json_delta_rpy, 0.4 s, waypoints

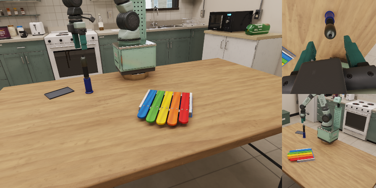R 166 -345 274, 1 0 -100, -89 -46 -1, 62. Camera 1168 -337 431, -86 28 -43, 32 95 -4

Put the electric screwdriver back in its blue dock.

{"arm": {"position": {"x": 0.0, "y": 0.0, "z": 9.0}, "rotation": {"roll": 0.1, "pitch": 0.0, "yaw": 0.0}}}
